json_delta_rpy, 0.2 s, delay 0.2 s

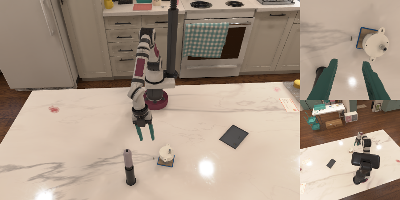R 446 -56 165, 11 15 -98, 14 98 16, 43. Camera 1133 -48 964, -77 1 -64, 3 100 -2

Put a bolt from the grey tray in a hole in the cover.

{"arm": {"position": {"x": 0.4, "y": 2.1, "z": 1.1}, "rotation": {"roll": 0.7, "pitch": 1.8, "yaw": -12.8}, "grip": 0.47}}
